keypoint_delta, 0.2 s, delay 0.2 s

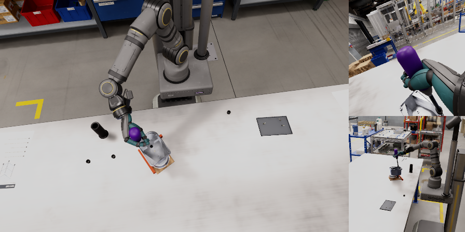R -117 615 223, 84 45 -30, -39 12 -91, 0, tips 14 45 99, 20 47 103, 4 36 100. Base. Camera 870, -4 89 46, 100 4 0

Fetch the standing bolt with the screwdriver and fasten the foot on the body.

R517503504492514497492512497t504525483i496484492m500495498 B500500500
